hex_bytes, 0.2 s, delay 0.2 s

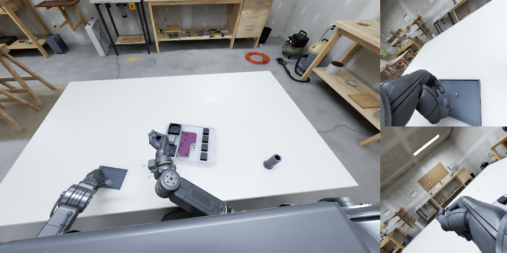R -159 448 284, -82 8 57, 57 -1 82, 0, tips 29 55 85, 17 33 56, 5 30 58, -7 25 57, -17 24 55. L -383 646 169, 7 99 8, 58 3 -82, 3, tips 15 -28 91, 15 -51 92, 5 -37 62, -8 -34 55, -18 -33 50. Base. Head -6 54. Camera 1454, 0 81 59, 100 0 0

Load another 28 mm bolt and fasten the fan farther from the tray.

800800800800800800FFF8008008008008008007FF7FF80D8008008008008008007F57FF81C83585C65EF61800800800800800800800800800800800800800800800800800800800800
